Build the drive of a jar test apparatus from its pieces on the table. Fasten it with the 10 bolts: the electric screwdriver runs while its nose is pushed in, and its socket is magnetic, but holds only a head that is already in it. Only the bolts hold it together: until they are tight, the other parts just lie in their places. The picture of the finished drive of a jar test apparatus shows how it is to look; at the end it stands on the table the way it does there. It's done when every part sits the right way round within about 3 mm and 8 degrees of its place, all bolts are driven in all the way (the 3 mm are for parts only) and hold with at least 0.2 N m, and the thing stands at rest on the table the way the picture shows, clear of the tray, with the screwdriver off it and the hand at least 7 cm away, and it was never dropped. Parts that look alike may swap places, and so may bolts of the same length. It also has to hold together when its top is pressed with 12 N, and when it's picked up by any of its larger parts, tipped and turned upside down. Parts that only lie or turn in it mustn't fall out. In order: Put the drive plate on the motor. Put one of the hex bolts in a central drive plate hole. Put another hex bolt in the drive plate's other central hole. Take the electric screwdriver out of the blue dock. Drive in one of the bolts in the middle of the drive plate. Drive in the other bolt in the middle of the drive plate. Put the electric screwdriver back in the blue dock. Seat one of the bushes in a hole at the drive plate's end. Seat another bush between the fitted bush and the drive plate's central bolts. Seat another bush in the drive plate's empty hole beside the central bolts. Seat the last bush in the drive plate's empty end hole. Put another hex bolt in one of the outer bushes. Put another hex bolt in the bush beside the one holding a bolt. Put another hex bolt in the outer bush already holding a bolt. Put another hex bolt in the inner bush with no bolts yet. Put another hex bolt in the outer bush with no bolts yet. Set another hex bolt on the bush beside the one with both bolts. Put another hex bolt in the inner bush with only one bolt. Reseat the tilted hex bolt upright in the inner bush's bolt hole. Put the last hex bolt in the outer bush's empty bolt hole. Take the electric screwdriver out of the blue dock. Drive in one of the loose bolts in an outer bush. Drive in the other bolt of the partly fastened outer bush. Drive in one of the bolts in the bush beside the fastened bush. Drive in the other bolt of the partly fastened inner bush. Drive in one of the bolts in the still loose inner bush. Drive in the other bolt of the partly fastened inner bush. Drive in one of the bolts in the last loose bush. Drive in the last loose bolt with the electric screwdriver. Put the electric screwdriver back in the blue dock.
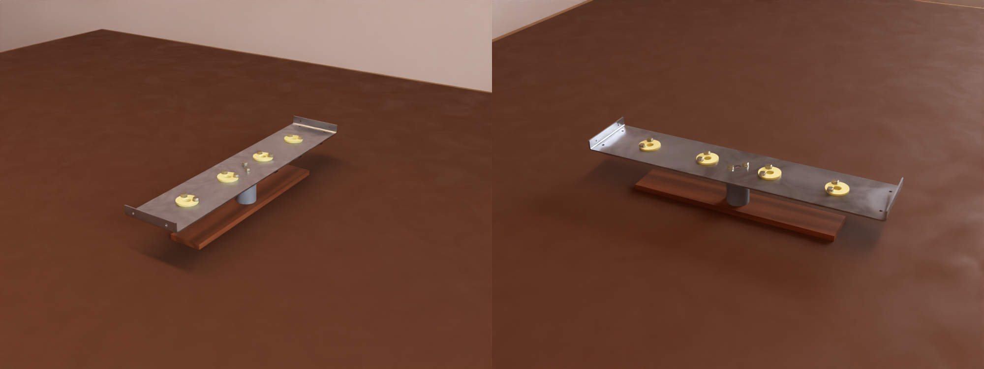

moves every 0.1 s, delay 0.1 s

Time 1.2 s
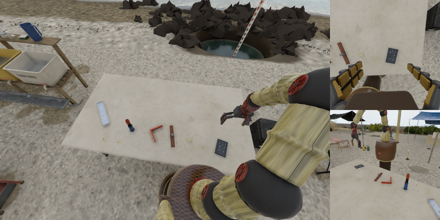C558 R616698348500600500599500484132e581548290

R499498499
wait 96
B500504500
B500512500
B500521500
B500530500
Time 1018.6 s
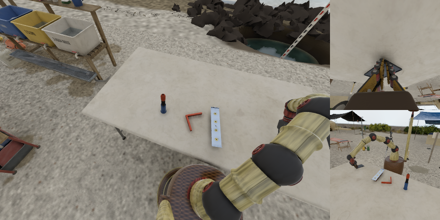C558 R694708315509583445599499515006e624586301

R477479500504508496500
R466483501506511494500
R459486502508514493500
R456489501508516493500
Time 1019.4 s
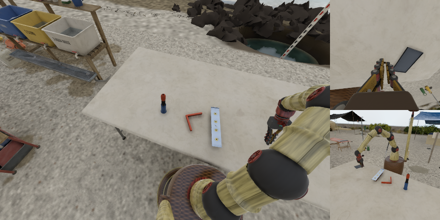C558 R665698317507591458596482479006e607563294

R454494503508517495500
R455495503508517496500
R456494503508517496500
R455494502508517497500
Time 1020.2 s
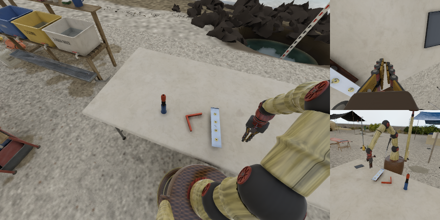C558 R628695320504597477570481431006e586547284

R455495502507518499500
R455495501507518499500
R455494502508517500500
R455494502508517500500
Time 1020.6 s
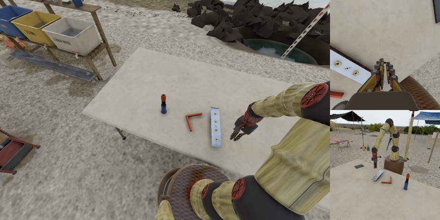C558 R610694321502599487550487414006e575542278

R456495502507518501500
R458498502506517501500
R463501502506515502500
R470504502505512502500
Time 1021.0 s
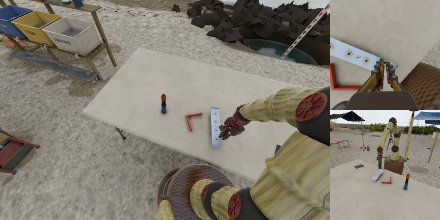C558 R592693322501600496527496404006e566538271

R479507502504509502500
R488510501503505501500
R495511500
R499508500500501501500
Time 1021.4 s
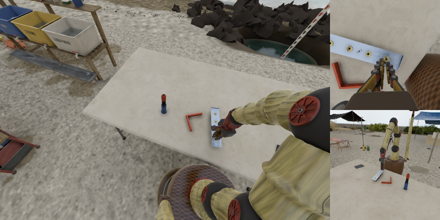C558 R584696323499600501516501401006e563538270

hold
hold
hold
hold
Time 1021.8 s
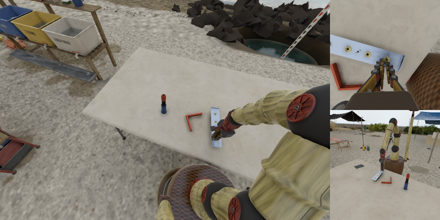C558 R584698323498600501515501401006e564539272

hold
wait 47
R500499499501500499500
R500500499502500497500
R500501499502500496500
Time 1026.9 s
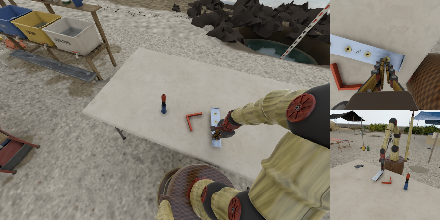C558 R584698323499600501515501401006e564539272

R500501499
R500501499
hold
hold
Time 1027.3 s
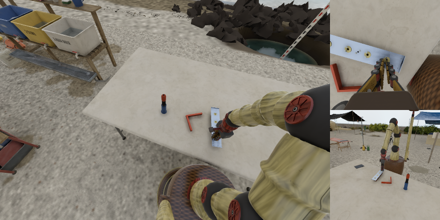C558 R584699323502600503515502401006e563539272

R501499499
R502499499500500499500
R501498499500500498500
R500499499501500495500
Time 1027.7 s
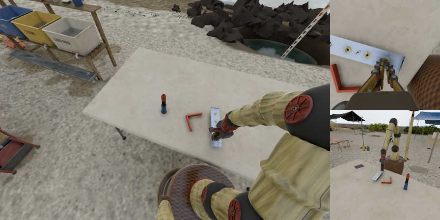C558 R584699323503600503515502401006e563539272

R498500499502500491500
R497500498502500491500
R498500499501500495500
hold
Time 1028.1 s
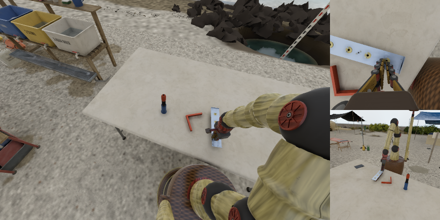C558 R584700323513599505515503401006e560540269

hold
hold
hold
hold
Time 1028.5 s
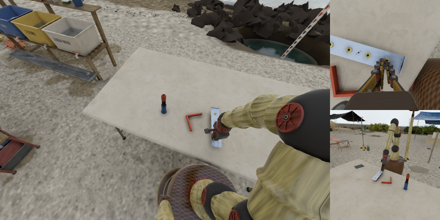C558 R584700323514599505515502401006e559540269

R500499498
R500500498
R500500498500500500514
R500500498500500500504
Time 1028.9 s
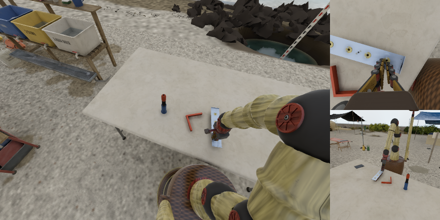C558 R584700323514599505515503401006e560540269

hold
hold
R501499499
hold
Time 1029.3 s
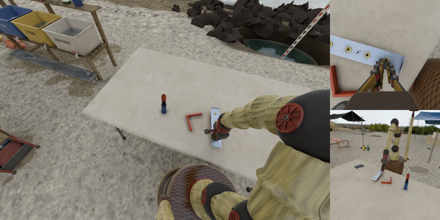C558 R584700323514599505515503401013e559540270

hold
hold
hold
hold
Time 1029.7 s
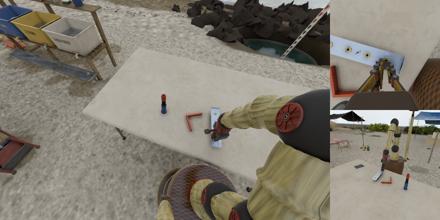C558 R584700323514599505515503401010e560540270

hold
hold
hold
hold
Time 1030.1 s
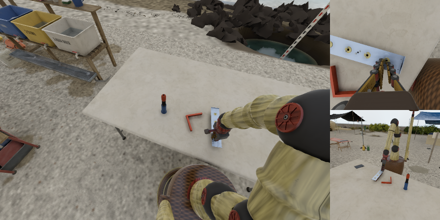C558 R584700323514599505515503401010e560540270

hold
hold
hold
hold
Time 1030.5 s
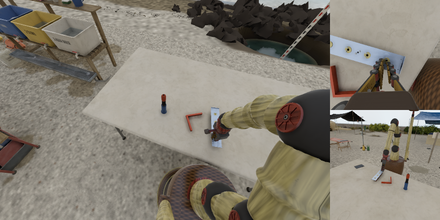C558 R584700323514599505515503401010e560540270

hold
hold
hold
hold
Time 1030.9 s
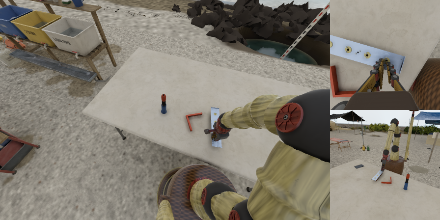C558 R584700323514599505515503401010e560540270

hold
hold
hold
hold
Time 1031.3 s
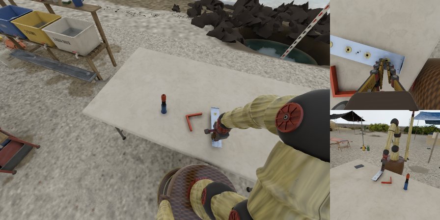C558 R584700323514599505515503401010e560540270

hold
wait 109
R500497499500500500540
R500491499500500500540
R500483500500500500540
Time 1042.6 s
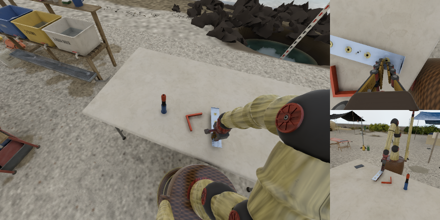C558 R584700323514599505515502401010e559540269

R500476500500500500540
R500472500500500500540
R500470500500500500540
R500469500
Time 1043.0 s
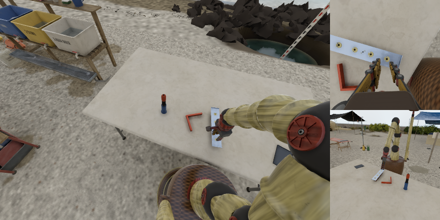C558 R584690323514599505515503401033e557536262

R498469501
R496468502
R495466503500499501500
R494465505
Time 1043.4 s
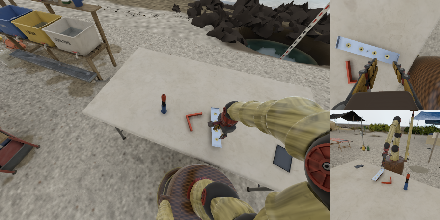C558 R582677324514599505516503401054e554532252

R492465507499499501500
R489465509
R484465512499499501500
R480467515499498501500
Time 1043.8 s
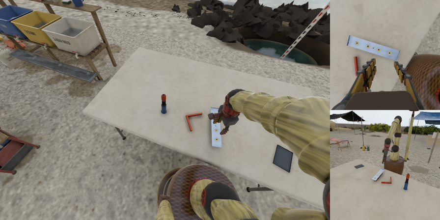C558 R578662327513599505517502402059e552530243

R473472521499497502500
R466478526499497502500
R461486528499497502500
R458492529499497503500
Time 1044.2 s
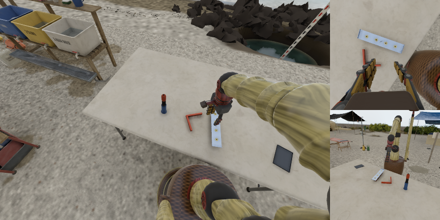C558 R565651337512599504521501402059e551528243

R457496530499496503500
R457497530499496503500
R457498530499496503500
R456497530500496504500
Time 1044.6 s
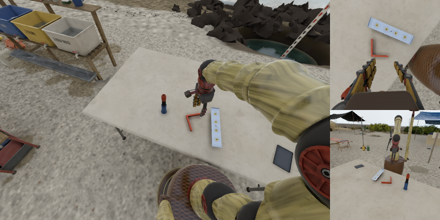C558 R546649349509600502527500404059e550529254

R456496530500497504500
R457495530500497503500
R457496530500496503500
R457497530500496503500
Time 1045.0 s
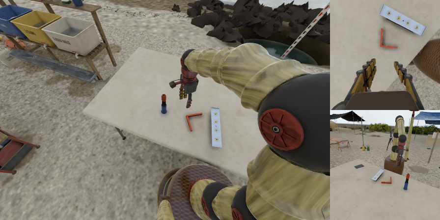C558 R528648362505600501532499405059e546531267

R458498530500496503500
R459498529500497503500
R462502528500497503500
R464506525500497503500
